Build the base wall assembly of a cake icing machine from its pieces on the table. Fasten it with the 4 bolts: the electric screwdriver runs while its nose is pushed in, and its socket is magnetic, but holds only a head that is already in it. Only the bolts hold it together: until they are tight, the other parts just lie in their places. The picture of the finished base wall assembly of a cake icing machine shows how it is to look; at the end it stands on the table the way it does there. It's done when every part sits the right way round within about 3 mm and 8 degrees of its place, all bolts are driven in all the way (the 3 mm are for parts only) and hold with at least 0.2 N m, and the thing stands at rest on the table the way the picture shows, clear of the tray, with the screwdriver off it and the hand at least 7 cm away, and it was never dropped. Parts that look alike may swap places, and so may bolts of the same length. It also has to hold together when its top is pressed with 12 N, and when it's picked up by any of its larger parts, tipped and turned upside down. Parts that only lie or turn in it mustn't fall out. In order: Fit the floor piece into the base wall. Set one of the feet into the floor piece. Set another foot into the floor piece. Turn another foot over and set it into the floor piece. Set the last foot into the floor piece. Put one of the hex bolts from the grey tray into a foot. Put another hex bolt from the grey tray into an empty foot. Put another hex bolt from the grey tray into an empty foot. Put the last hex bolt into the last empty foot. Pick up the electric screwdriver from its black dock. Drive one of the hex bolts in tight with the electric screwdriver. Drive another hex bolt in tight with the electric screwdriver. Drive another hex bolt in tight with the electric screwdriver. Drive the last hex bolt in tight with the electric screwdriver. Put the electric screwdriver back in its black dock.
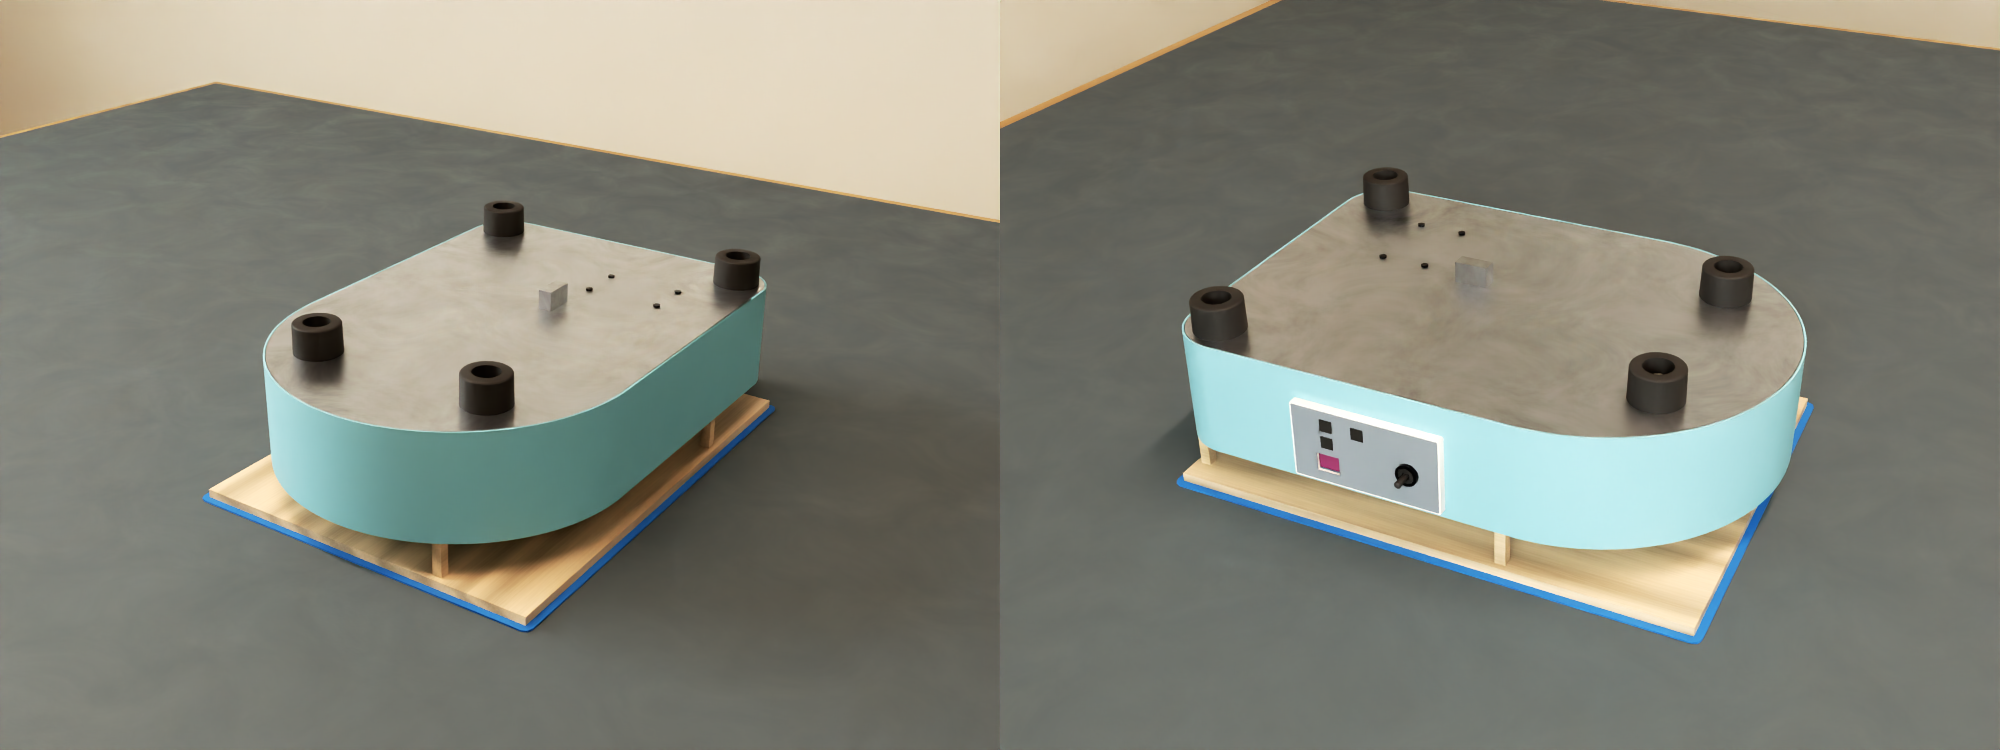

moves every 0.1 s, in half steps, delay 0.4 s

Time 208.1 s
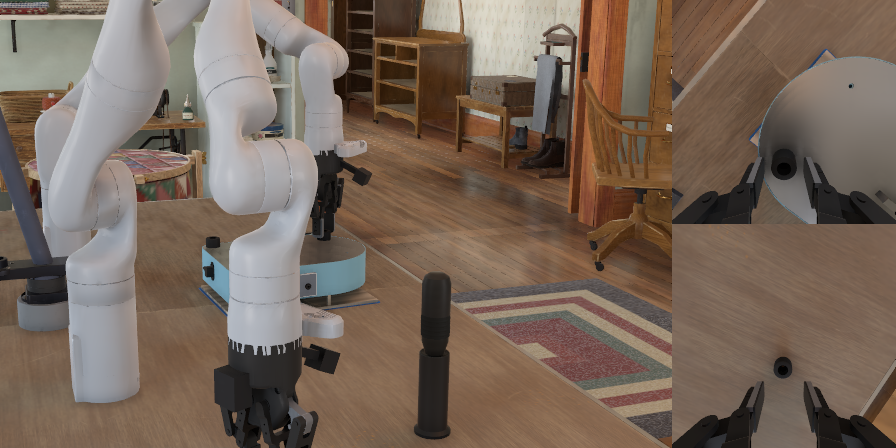C513 R480622485499600499570500429042e456482530 L493611713499600500456499410042e434490744

R500532500
R500520500
hold
hold
hold
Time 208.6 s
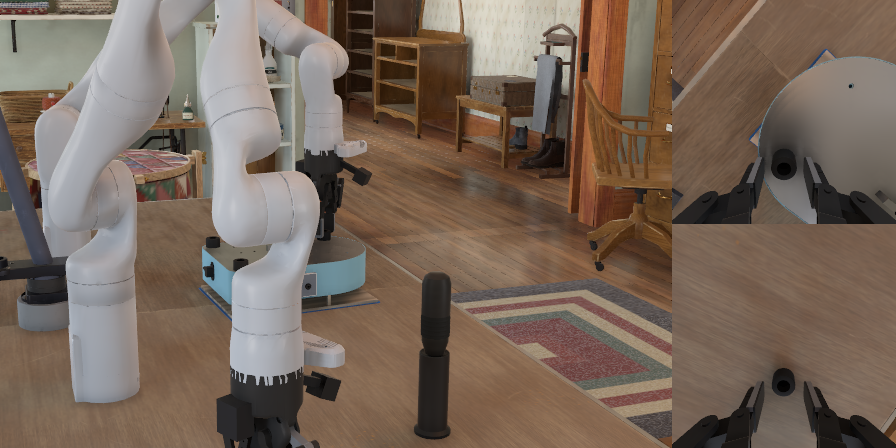C513 R480631486498600500570501429042e459486526 L493611713499600500456499410042e434490744

R500500500501500499481
hold
R499500499500500500500
R500500500
hold
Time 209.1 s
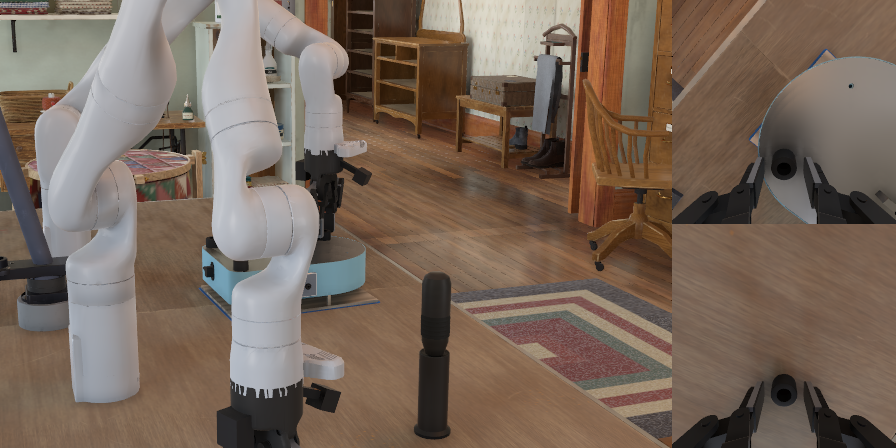C513 R480633486499600500570501429042e460487524 L493611713499600500456499410042e434490744

hold
hold
hold
hold
hold
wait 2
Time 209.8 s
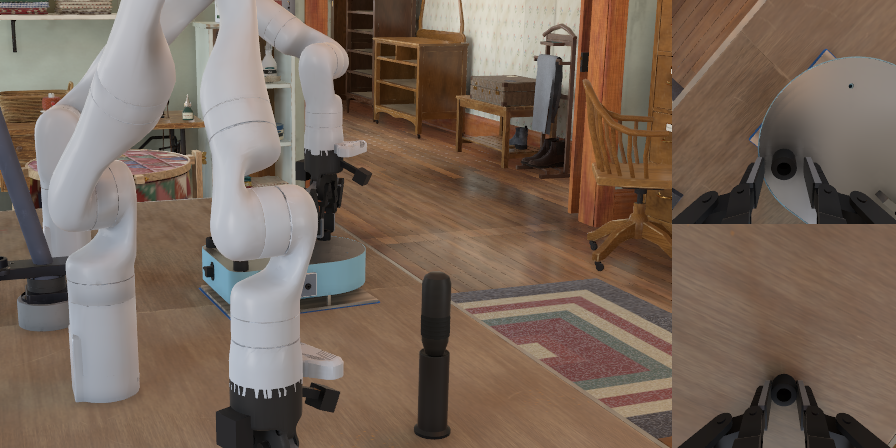C513 R480633486499600500570501429026e459487524 L493611713499600500456499410042e434490744

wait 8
R500498500 L500498500
R500486503 L500486500
R501472507 L500472503500500500470
R504464531 L497468521
R506464557 L492478548
R510460577 L485488576
R508458587 L482494591
R509462594 L482500602
R509470594 L482502602
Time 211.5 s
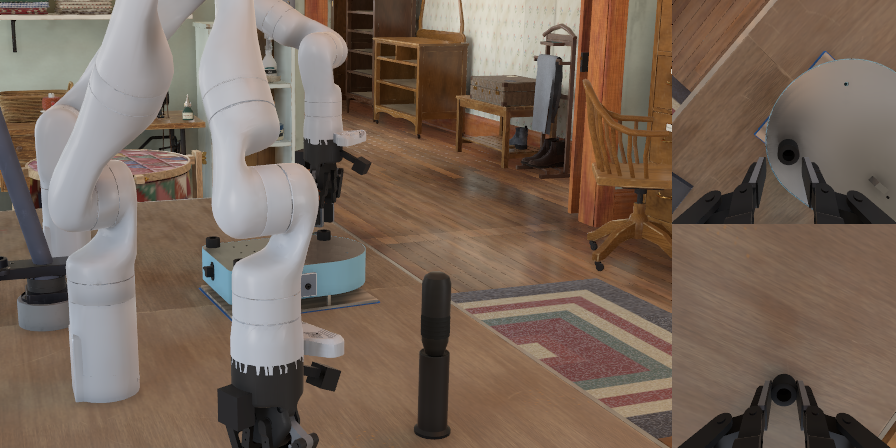C513 R481627493499600500570501429026e457482531 L492605718499600500456500410017e430487747

R512476597 L485500603
R515478600 L485500603
R513480601 L483500604e474502555
R510482598 L482502602
R510484598 L482508602
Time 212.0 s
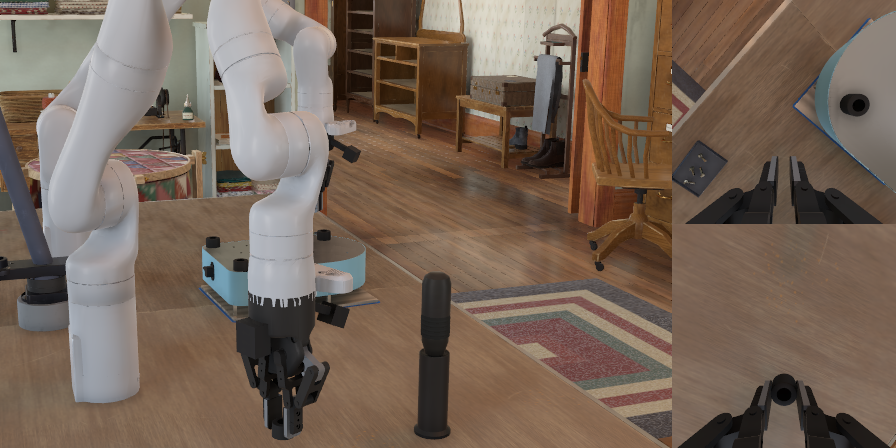C513 R484617518499600500570500429026e454472550 L488604744499600500456499410012e423484760

R513484598 L483510601
R512486600 L485516600
R512486600 L487522593
R509488600 L487532584
R512488600 L488540573
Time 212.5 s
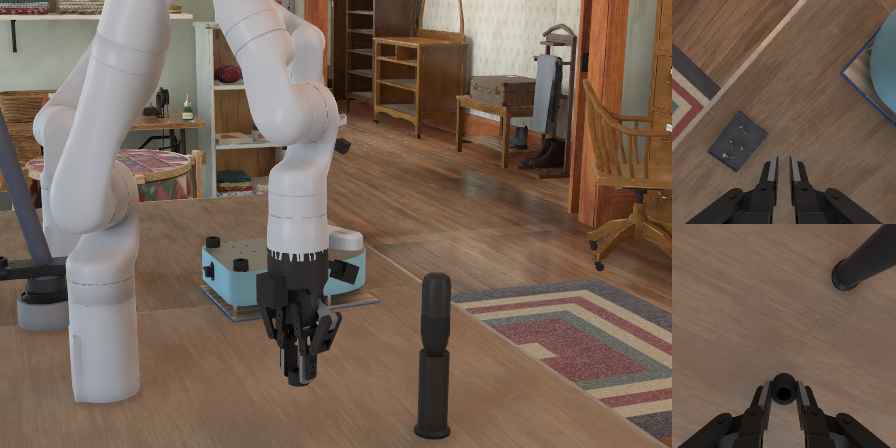C513 R487613545499600500570500429026e449467566 L483606772499600500456499410012e416485774

R512488600 L490538555
R512486600 L494532535
R512486600 L498518515
R512488600
R510488598e501502537
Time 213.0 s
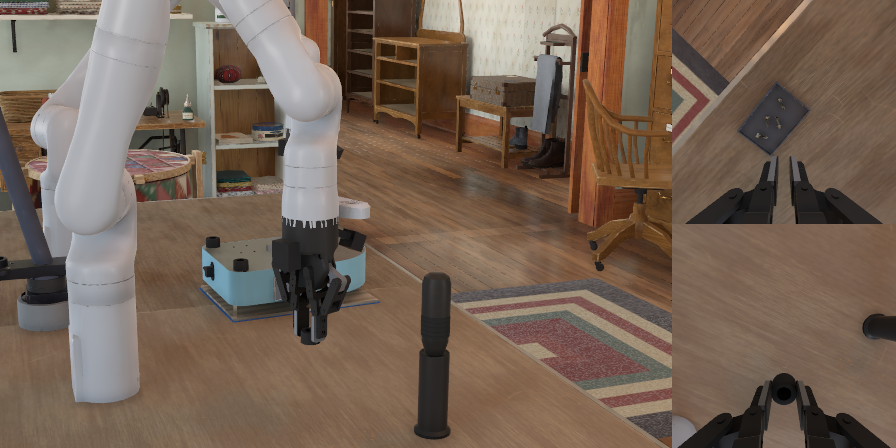C513 R490609572499600500570500428026e445465577 L480614793499600499456499410012e415491785

R512486600
R512486600
R512488600
R510488598
R510488598
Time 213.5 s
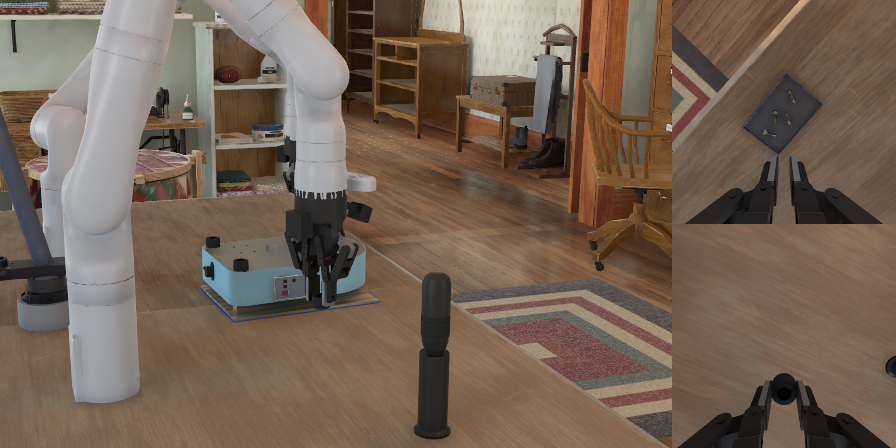C513 R493605599499600500570500428026e445465587 L480617795499600500456499410012e416492787

R512488600
R512490600
R512488603
R512490603
R513490601
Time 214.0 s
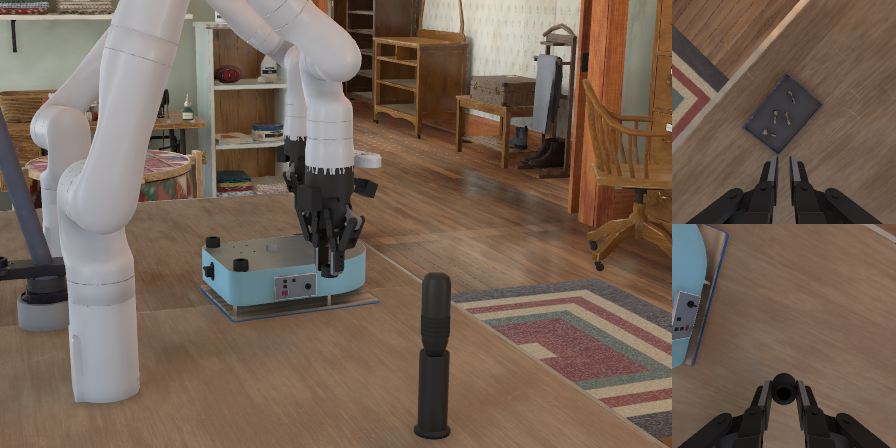C513 R497602626499600500570500428026e448468597 L480616795499600500456499410012e416492786

R513496598
R513498596
R511502593
R511504590
R510508588
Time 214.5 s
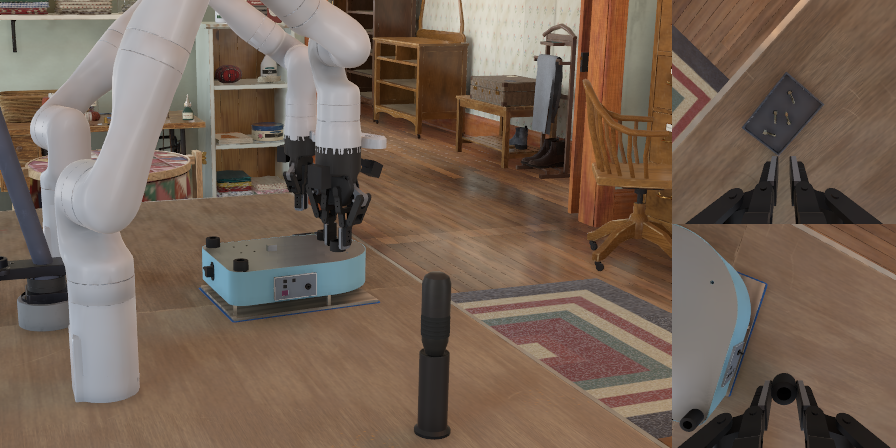C513 R500599653499600500570501428026e454473610 L480616795499600500456499410012e416492786

R510514585
R509516578
R507516561
R506510543
R503506521
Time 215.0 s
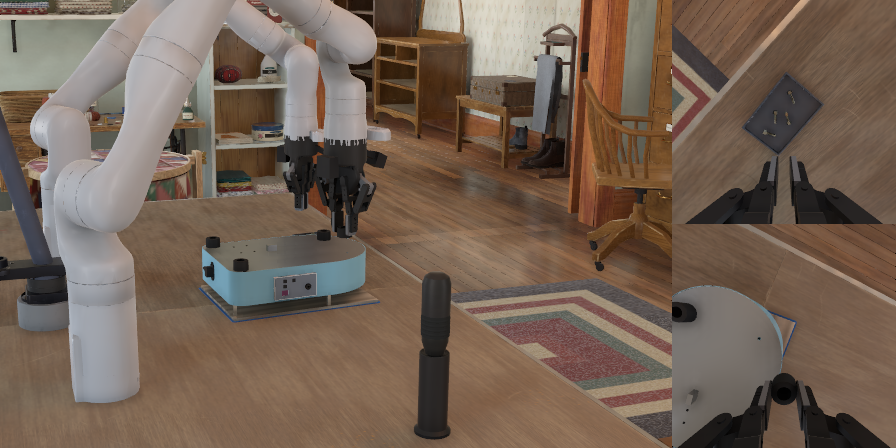C513 R503601678499600500570501429026e459482625 L480616795499600500456499410012e416492786

hold
hold
hold
hold
hold
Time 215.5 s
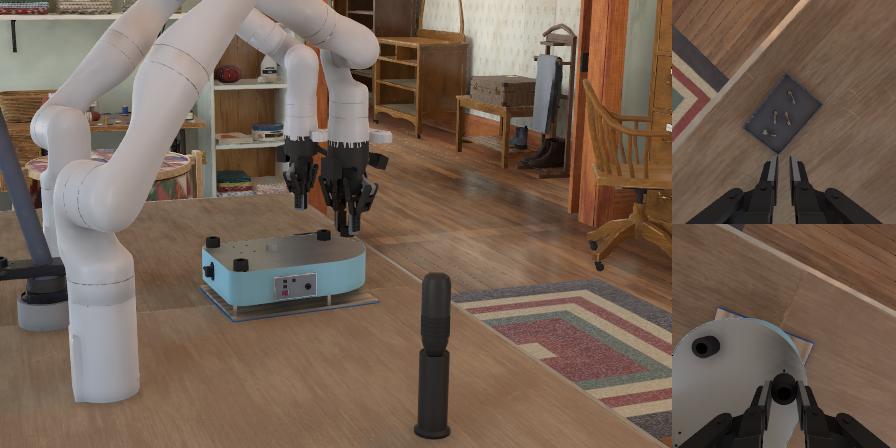C513 R504603688499600500570501429026e462488632 L480616795499600500456499410012e416492786

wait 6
R500502500
R500514500
R499526499
R499530499
R500524500
R500520500
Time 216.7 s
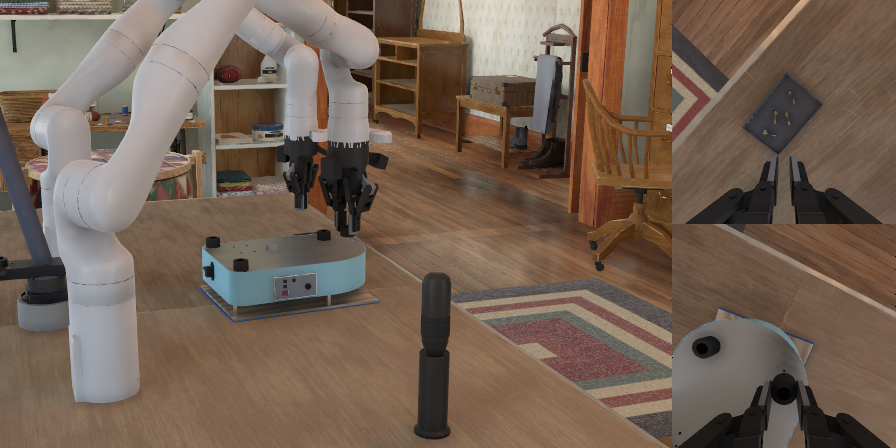C513 R504604688499600500570501429026e462488632 L480616795499600500456499410012e416492786

R500516500
R500508500
R499506499
R500506500
R500504500
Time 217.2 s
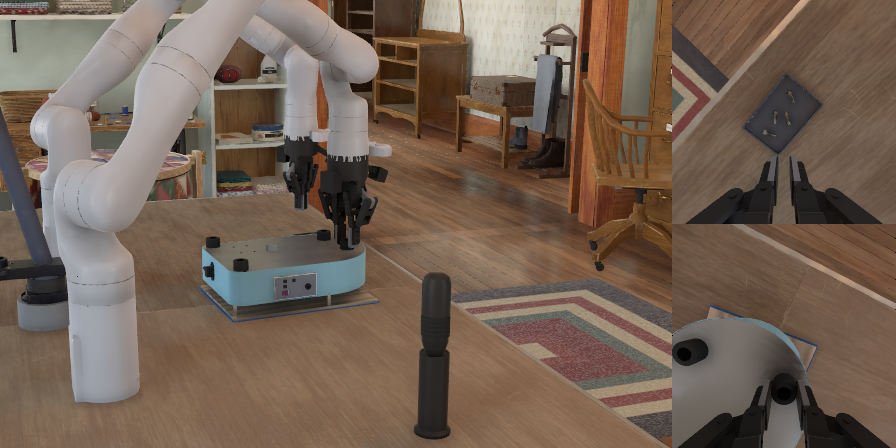C513 R504610687499600500570501429026e463490634 L480616795499600500456499410012e416492786

hold
hold
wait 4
R500504500500500500516
hold
hold
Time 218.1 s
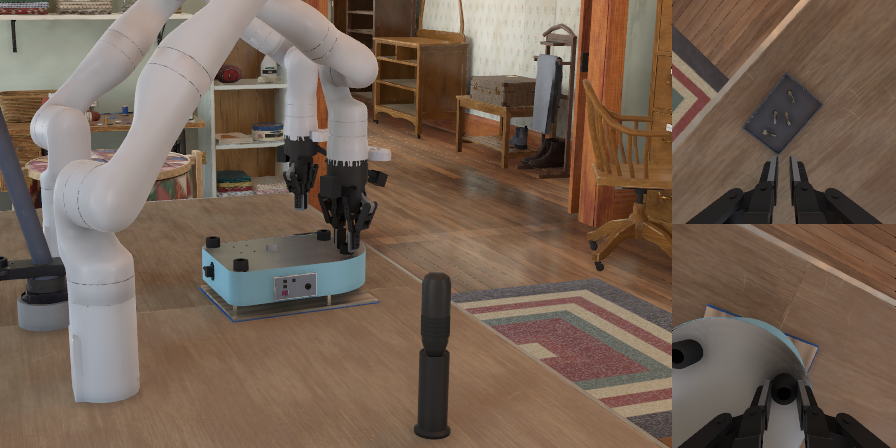C513 R504611687499600500570501429026e463490634 L480616795499600500456499410012e416492786

R501498501
hold
hold
hold
hold
hold
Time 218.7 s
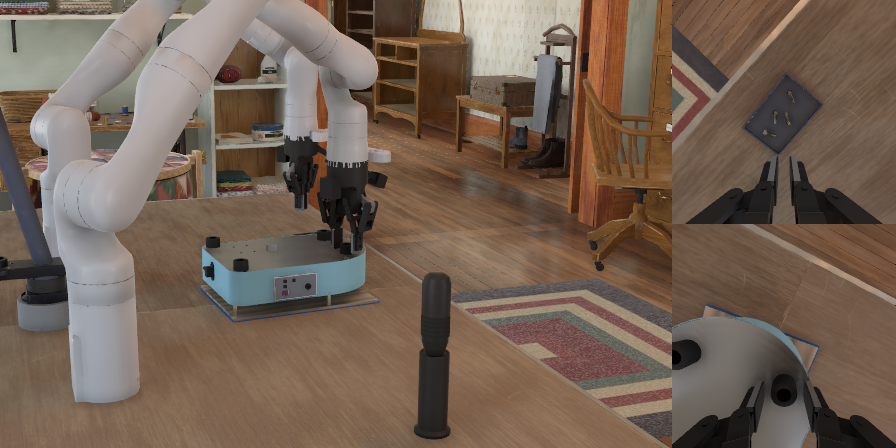C513 R504612687499600500570501429042e463490635 L480616795499600500456499410012e416492786

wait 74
R500494500 L500494500
R500480500 L501480499
R502464493500498500520 L510474493500492497500
R504456478500494500500 L528492480499476493500
R508454458500490500500 L544516468498462489500
R510450440500486500500 L554530462498456486500
R515450424500480500500 L554532465498456486500
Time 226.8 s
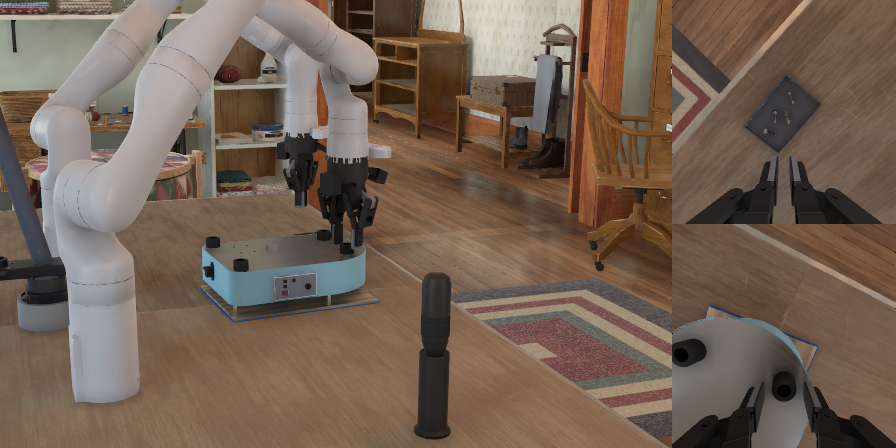C513 R504608687499600500570501429042e462489633 L481613795500600500458500409012e415490785

R516454413499478501500 L543528470498466489500
R515460406499476501500 L529518482498476491500
R516464405501476501500 L513508491497488494500
R519468402500476500500
R519470402499476501500
